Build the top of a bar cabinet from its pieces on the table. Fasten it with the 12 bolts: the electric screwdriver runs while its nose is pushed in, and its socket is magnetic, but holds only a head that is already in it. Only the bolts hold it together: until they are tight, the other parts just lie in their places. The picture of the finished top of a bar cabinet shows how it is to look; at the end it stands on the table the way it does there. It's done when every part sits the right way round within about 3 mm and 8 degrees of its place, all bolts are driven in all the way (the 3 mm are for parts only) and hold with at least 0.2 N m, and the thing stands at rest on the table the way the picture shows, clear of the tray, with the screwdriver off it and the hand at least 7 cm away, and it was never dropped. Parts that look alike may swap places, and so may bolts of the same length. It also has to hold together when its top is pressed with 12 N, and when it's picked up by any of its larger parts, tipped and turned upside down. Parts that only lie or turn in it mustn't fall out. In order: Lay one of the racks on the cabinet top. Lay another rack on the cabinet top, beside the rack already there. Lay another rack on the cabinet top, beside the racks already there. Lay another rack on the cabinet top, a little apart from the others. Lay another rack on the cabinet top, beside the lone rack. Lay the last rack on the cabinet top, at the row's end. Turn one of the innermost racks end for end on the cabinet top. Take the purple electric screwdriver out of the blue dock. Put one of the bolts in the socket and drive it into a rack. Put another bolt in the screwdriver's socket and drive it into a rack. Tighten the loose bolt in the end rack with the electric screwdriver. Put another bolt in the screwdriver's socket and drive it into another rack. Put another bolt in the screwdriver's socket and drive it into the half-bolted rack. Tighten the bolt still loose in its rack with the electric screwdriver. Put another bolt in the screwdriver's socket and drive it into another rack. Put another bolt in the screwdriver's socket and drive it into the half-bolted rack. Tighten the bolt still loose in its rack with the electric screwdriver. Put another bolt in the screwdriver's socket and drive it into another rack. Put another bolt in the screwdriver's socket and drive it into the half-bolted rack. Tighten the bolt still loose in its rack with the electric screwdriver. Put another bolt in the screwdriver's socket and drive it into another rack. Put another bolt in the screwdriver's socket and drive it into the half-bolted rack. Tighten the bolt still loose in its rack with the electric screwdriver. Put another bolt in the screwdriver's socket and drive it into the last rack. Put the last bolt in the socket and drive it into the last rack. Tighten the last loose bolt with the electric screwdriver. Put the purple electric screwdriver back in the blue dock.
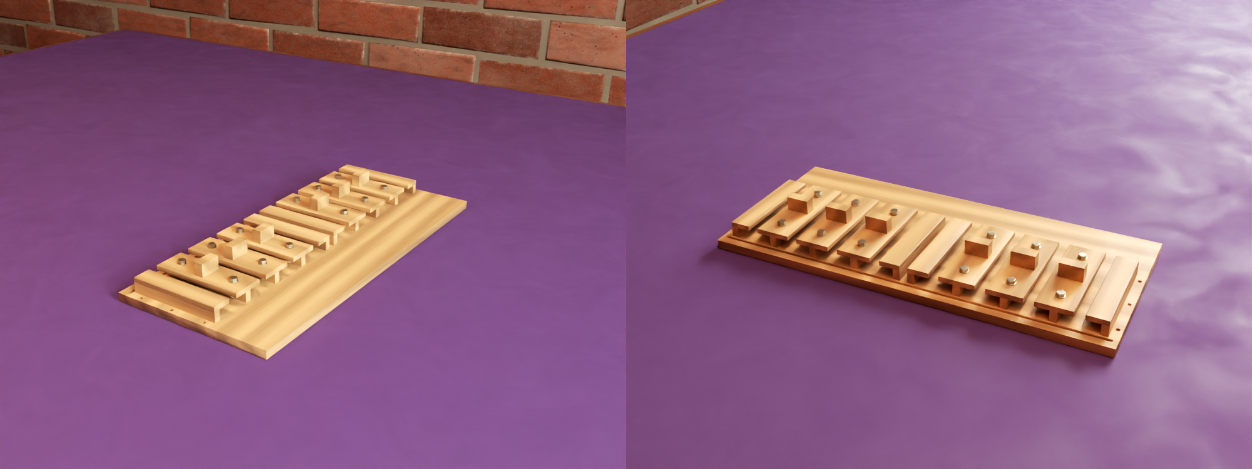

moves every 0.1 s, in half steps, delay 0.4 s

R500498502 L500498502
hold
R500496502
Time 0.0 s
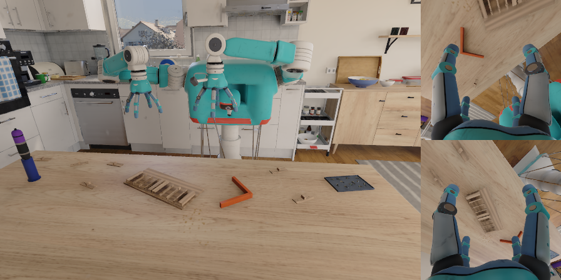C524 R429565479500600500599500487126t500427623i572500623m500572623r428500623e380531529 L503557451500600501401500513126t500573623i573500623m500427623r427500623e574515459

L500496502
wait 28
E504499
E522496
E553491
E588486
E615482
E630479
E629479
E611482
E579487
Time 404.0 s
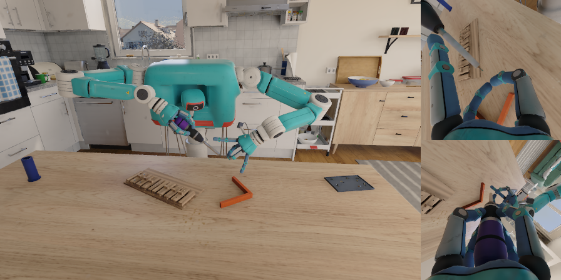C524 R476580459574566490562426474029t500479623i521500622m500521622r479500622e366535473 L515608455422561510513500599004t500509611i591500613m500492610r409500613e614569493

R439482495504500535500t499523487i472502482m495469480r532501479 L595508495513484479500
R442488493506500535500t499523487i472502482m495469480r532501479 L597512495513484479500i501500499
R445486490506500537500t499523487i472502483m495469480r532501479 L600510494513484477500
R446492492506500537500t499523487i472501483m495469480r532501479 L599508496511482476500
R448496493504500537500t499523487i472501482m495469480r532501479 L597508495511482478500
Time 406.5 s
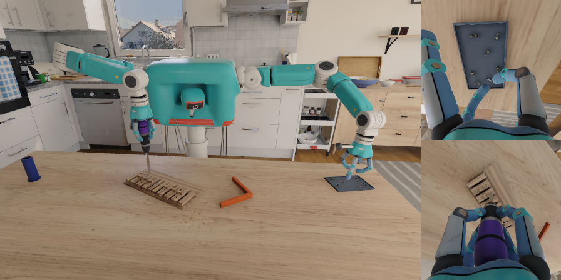C524 R434584454500600500595500470029t500479623i521500622m500521622r479500622e367513476 L641622446496600501425497566013t500513611i596500608m500487611r404500608e623536508

Rt499523487i472501483m495469481r532501480 L499496502500500500500
Rt499523487i472501483m495469481r532501480
Rt499523487i472501483m495469481r532501480
Rt499523487i472501483m495469481r532501480 L500496500
Rt499523487i472501483m495469481r532501480
Rt499523487i472501483m495469481r532501480
Rt499523487i472501483m495469481r532501480
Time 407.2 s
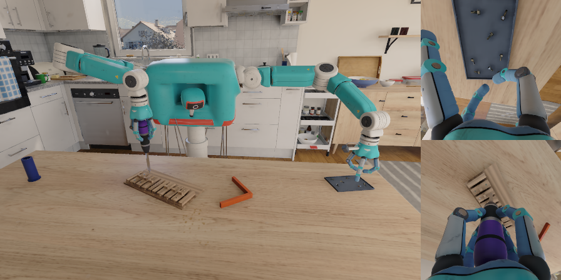C524 R434584454500600500595500470029t500479623i521500622m500521622r479500622e367513476 L646623446500600500423500563013t500513611i596500608m500487611r404500608e623538507

Rt499523487i472501483m495469481r532501480
Rt499523487i472501483m495469481r532501480
Rt499523487i472501483m495469481r532501480
Rt499523487i472501483m495469481r532501480
Rt499523487i472501483m495469481r532501480
Rt499523487i472501483m495469481r532501480
Rt499523487i472501483m495469481r532501480
Rt499523487i472501483m495469481r532501480
Rt499523487i472501483m495469481r532501480
Rt499523487i472501483m495469481r532501480
R499496502t499523487i472501483m495469481r532501480
R499500502t499523487i472501483m495469481r532501480
R500504500t499523487i472501483m495469481r532501480
R500506500t499523487i472501483m495469481r532501480
R500506500t499523487i472501483m495469481r532501480
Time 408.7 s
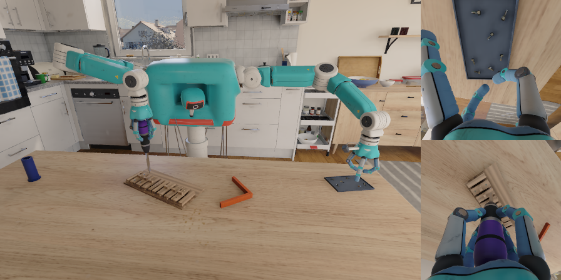C524 R434584454500600500595500470029t500479623i521500622m500521622r479500622e367513476 L646623445500600500423500563013t500513611i596500608m500487611r404500608e623538507

R500506500t499523487i472501483m495469481r532501480e504498499
R500504500t499523487i472501483m495469481r532501480
R500502500t499523487i472501483m495469481r532501480
R499500502t499523487i472501483m495469481r532501480
R499500502t499523487i472501483m495469481r532501480
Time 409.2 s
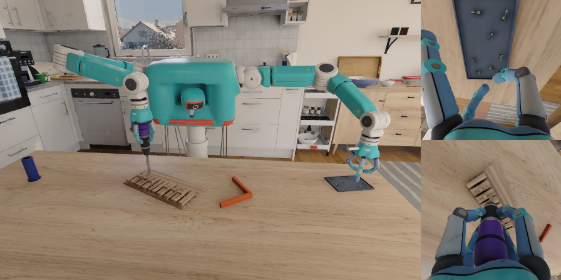C524 R434587454500600500595500470029t500479623i521500622m500521622r479500622e367514475 L646623445500600500423500563013t500513611i596500608m500487611r404500608e623538507

R501500502t499523487i472501483m495469481r532501480
Rt499523487i472501483m495469481r532501480
R502498501t499523487i472501483m495469481r532501480
R500498500t499523487i472501483m495469481r532501480
R499500502t499523487i472501483m495469481r532501479
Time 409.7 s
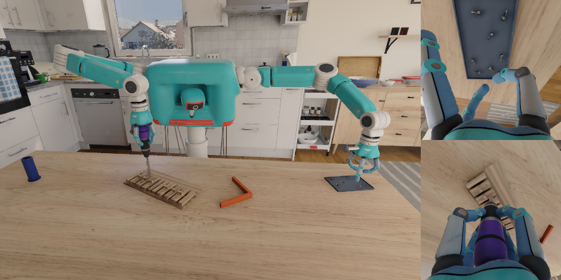C524 R434589453500600500595500470029t500479623i521500622m500521622r479500622e368514475 L646623445500600500423500563013t500513611i596500608m500487611r404500608e623538507

Rt499523487i472501483m495469481r532501479
R499498502t499523487i472501483m495469481r532501480
R499498502t499523487i472501483m495469481r532501480
R499496502t499523487i472501483m495469481r532501480
Rt499523487i472501483m495469481r532501479
